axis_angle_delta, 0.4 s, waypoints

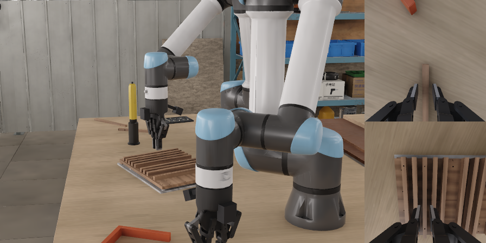R 412 -80 82, 0 2 -100, -37 93 2, 16. L 362 606 32, 0 -1 -100, -90 -44 0, 28. Camera 569 1569 539, -14 -96 -23, -99 15 0

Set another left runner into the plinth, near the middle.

left position: 0.0 0.0 -0.3; rotation: 0.83 -0.16 0.53 0.1
